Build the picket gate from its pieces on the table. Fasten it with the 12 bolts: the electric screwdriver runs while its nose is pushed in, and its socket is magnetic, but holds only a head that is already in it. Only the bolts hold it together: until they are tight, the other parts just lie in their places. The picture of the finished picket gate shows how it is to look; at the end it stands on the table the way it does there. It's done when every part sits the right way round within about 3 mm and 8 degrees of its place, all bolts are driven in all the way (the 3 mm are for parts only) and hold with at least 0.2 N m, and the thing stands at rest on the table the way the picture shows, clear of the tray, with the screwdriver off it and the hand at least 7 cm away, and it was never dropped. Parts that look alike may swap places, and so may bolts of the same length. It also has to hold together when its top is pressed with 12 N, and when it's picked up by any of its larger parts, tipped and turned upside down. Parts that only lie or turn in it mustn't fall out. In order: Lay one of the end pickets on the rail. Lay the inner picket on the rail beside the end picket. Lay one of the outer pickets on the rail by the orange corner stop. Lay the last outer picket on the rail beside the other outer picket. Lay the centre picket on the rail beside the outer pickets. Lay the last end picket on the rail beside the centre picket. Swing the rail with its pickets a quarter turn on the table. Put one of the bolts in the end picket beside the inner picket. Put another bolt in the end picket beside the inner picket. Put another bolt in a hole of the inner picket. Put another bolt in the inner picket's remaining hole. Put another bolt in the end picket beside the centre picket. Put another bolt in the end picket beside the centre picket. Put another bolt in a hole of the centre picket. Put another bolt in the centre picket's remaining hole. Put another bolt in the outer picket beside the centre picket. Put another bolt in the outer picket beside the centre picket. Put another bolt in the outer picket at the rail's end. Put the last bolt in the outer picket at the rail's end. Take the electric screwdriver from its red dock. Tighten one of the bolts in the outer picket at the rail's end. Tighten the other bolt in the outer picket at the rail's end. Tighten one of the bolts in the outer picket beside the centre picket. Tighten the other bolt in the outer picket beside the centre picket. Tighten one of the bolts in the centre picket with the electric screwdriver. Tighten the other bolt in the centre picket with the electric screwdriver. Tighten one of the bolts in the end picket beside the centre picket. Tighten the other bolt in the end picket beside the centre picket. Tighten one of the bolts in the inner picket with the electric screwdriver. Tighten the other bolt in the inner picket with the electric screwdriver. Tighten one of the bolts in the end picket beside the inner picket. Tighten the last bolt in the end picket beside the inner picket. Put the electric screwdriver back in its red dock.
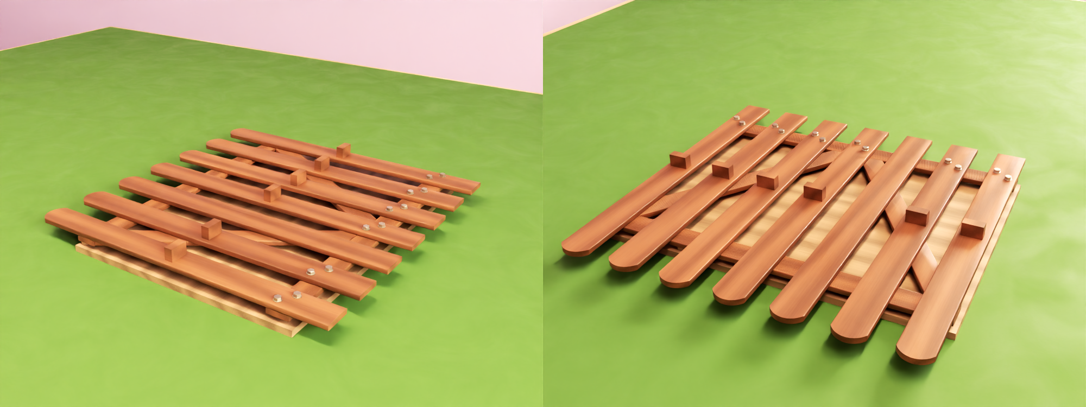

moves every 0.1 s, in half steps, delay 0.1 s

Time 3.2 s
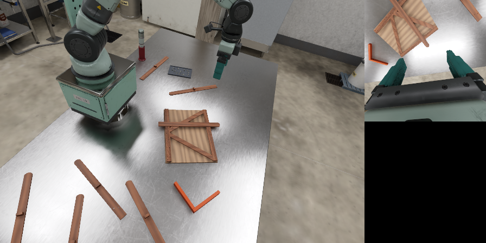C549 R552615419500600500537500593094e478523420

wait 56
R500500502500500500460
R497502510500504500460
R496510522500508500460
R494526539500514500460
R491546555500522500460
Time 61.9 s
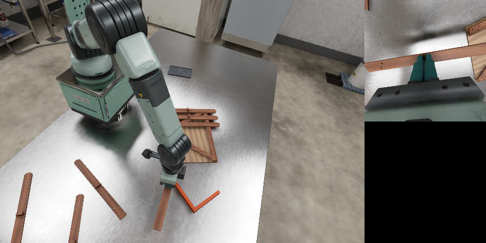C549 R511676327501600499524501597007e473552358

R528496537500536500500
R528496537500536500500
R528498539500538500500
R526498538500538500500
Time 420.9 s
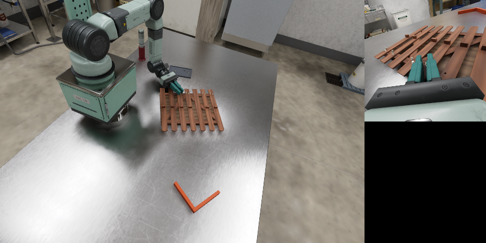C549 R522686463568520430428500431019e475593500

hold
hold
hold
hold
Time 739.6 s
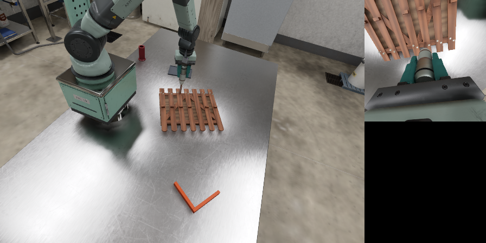C549 R520658464501600501401501489033e490533426

R498508500
hold
hold
hold
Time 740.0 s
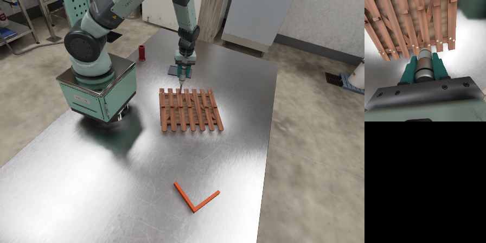C549 R520658464501600501401501489033e490533426

R498508500
R498510500
hold
hold
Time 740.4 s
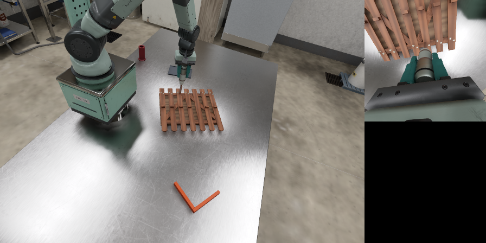C549 R520658464501600501401501489033e490533426

hold
hold
hold
hold
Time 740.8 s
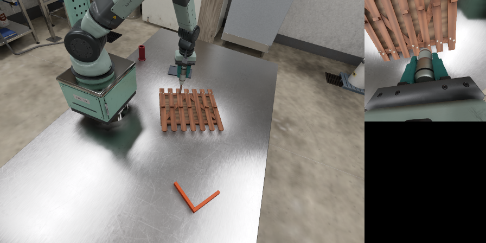C549 R520658464501600501401501489033e491533426

hold
hold
hold
hold
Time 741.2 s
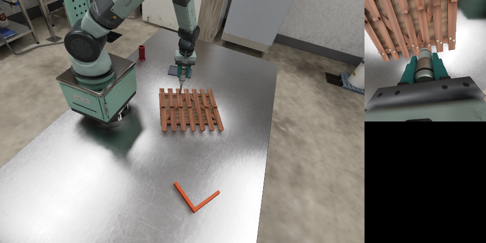C549 R520658464501600501401501489033e491533426

R498510498
hold
hold
hold
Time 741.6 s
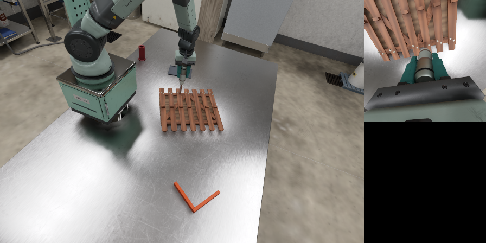C549 R520658464501600501401501489033e491533426

hold
hold
Re498500520
hold
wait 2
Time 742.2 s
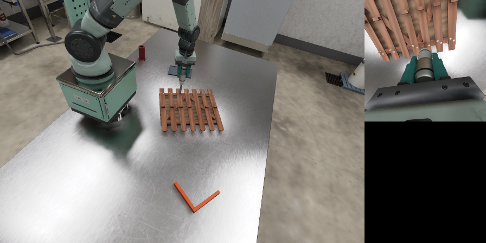C549 R520658464501600501401501489033e490532428

hold
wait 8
R498506500
R498498500
R498496496504500502500
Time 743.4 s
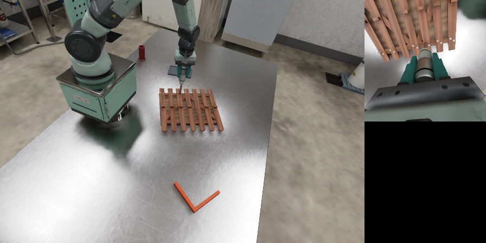C549 R520658464501600501401501489033e490532429

R499500490510500501500
R500504482516500502500
R502504476520500504500
R501504472524500504500
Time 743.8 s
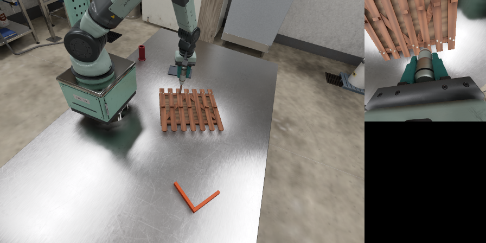C549 R520657462500600507401501489033e489532423

R501506472524500504500
R501508470524500504500
R501508470524500504500
R501508470524500504500
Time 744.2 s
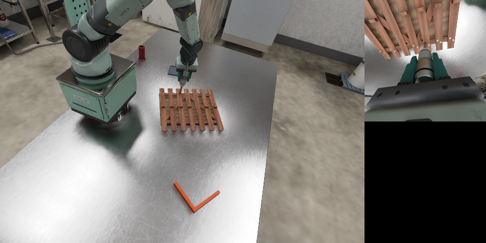C549 R521658456498597526401501489033e491536403

R501508474522500504500
R502508478520500504500
R502506484514500503500
R501502490508500501500
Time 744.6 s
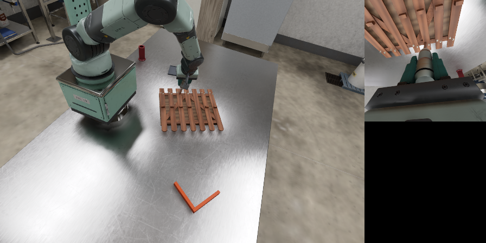C549 R522660450496590543401500490033e491546383

R500496496
R500490498
R502488496
R500486498
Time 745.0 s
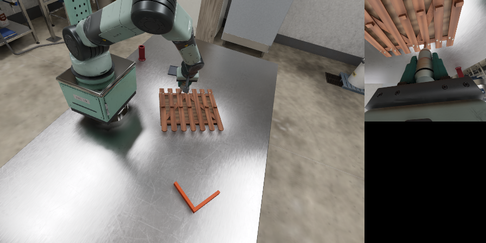C549 R522660449495589546401500489033e490548379

R498486504496500500500
R495486515490500499500
R493482527482500498500
R491476535474500497500
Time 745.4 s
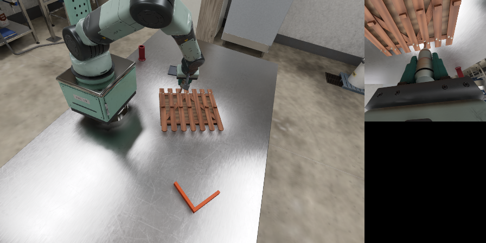C549 R521657450496590543401500489033e489544382

R488472543468500497500
R488476545466500497500
R490480545465500495500
R490484541469500495500
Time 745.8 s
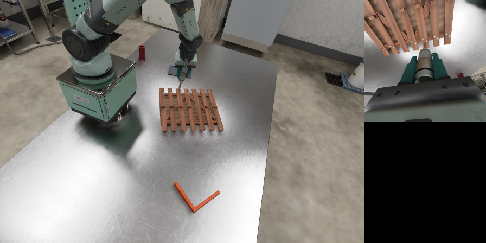C549 R519652458497597522401500490033e487531407

R491488533478500496500
R494494525484500498500
R496498517490500499500
R497500508494500501500
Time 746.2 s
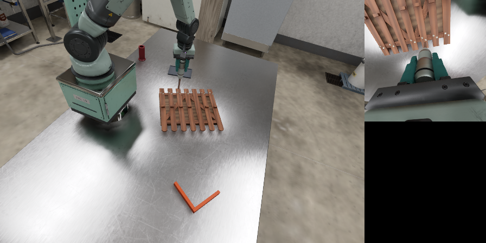C549 R517650466500600504401501490033e484527425

hold
hold
hold
hold
hold
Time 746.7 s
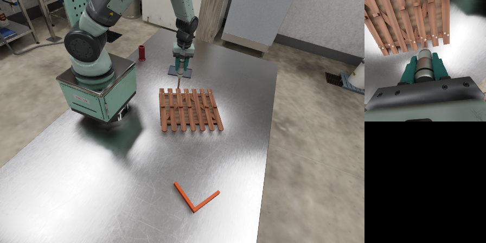C549 R517650467500600502401500490033e485528427

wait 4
R500500498
R499506494
R499512490
R499518492
R498520496
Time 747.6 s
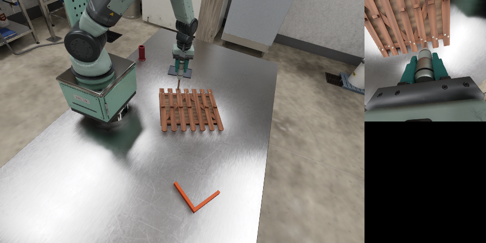C549 R517652465500600502401500490033e485528427

R498522500
R500520500
R500514500
R498510500
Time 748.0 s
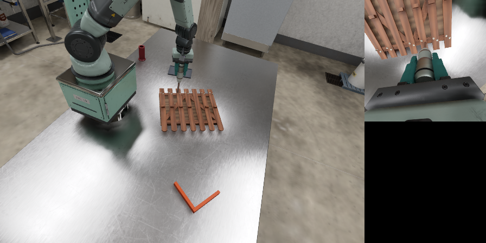C549 R517657465500600502401500490033e488530428

hold
hold
R500506498
R500508498
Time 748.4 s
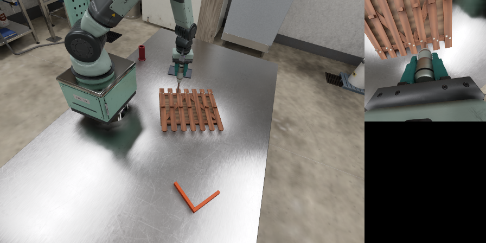C549 R517657465500600502401501490033e488531429

hold
hold
hold
R498508498
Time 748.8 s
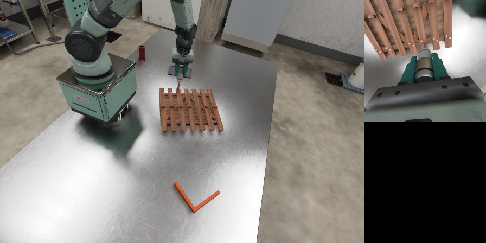C549 R517657465500600502401500490033e488531428

hold
hold
hold
hold
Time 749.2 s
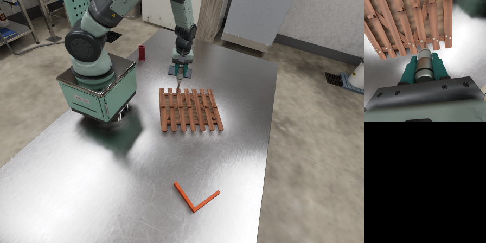C549 R517657465500600502401501490033e488531429

R498508500
hold
hold
R500508498
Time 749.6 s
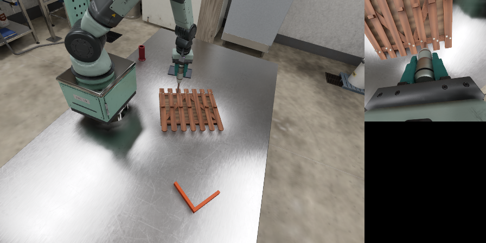C549 R517658465500600502401501490033e488531429

hold
hold
hold
R498508498
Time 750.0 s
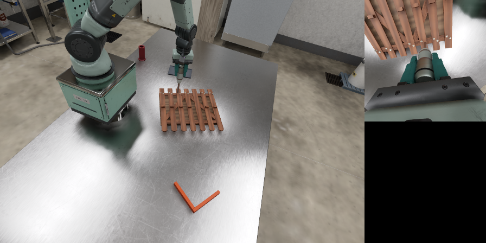C549 R517658465500600502401500490033e489531429

hold
hold
hold
hold
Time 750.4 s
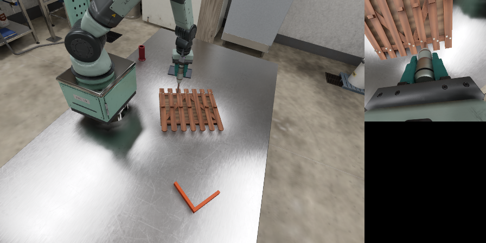C549 R517658465500600502401501490033e489531429

hold
R498508500
hold
hold
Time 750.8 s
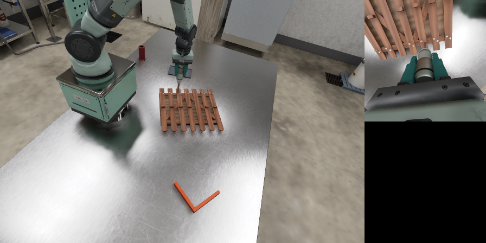C549 R517658465500600502401501490033e489531429

hold
R498508498
hold
hold
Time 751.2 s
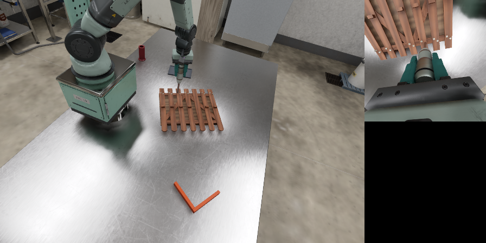C549 R517658465500600502401501490033e489531429

hold
hold
hold
hold
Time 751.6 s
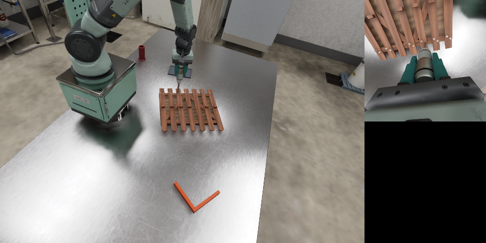C549 R517658465500600502401501490033e489531429

R498508498
hold
hold
hold
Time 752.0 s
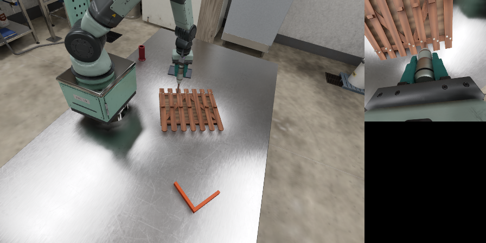C549 R517658465500600502401501490033e489531429

hold
hold
R498508500
hold
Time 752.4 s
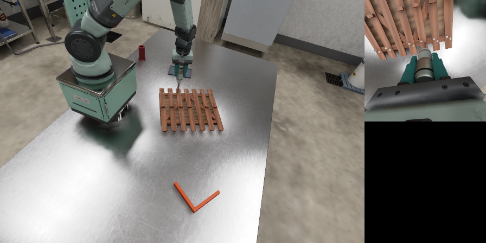C549 R517658465501600502401501489033e489531429

hold
R498508498
hold
hold
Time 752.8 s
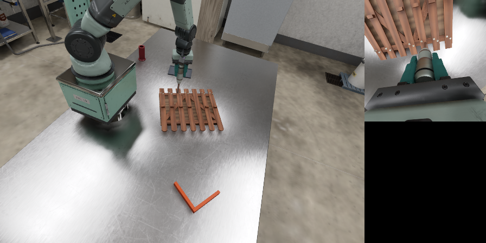C549 R517658465500600502401501490033e489531429

hold
hold
hold
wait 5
Re499502514
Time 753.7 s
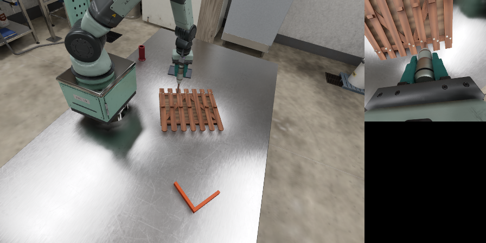C549 R517658465500600502401501490033e489531429

hold
hold
hold
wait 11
R500506498
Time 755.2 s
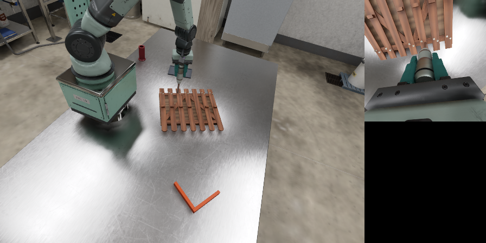C549 R517658465500600502401501490033e488531431

R500500498
R500496496
R499498490506500499500
R500502482512500501500
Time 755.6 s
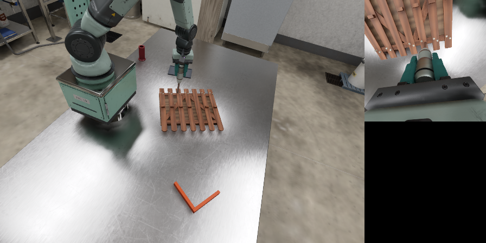C549 R517657465500600503401500489033e488531430

R502504476518500502500
R503504472522500504500
R503506470524500504500
R503508470524500504500
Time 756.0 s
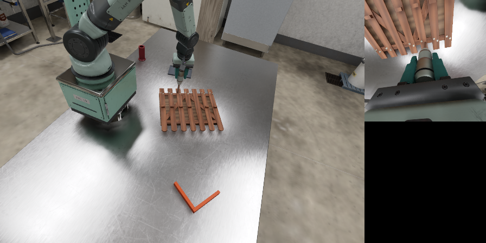C549 R517658460498598518401500489033e489532417

R503508470522500502500
R501508470522500502500
R501508472522500502500
R502508476518500502500
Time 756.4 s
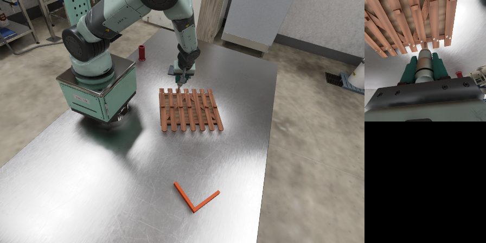C549 R518659454496593537401500489033e491539395

R502506480514500503500
R502502484510500503500
R501498492
R502492500
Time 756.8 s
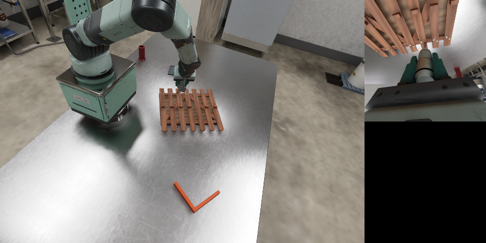C549 R518660450495589546401500489033e490547380

R500488500
R502486498
R504486502496500498500
R511486511492500499500
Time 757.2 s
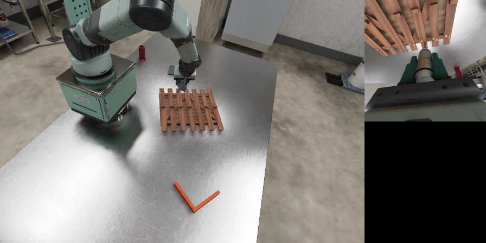C549 R519658450495589546401500489033e489546379

R516484521484500498500
R523480528476500498500
R530474535468500497500
R534474539465500495500
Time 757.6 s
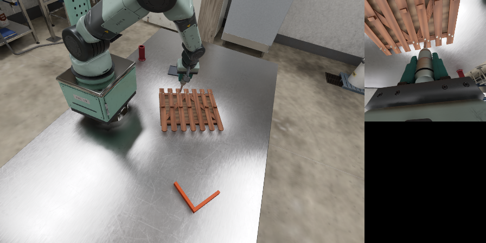C549 R523655455496594533401499489033e490539391

R534478539467500495500
R532482537469500495500
R527486531474500497500
R520490524481500496500
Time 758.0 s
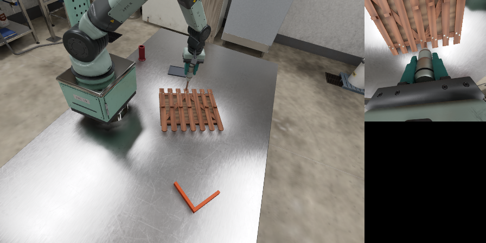C549 R529651463499600510401500489033e491533415

R514496515488500497500
R507498509492500499500
R502500504
hold
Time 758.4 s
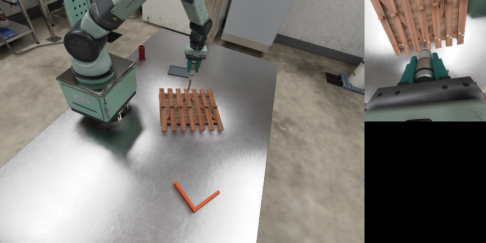C549 R532650466500600501401500489033e491533424

hold
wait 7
R500502498
R499510494
R497518492
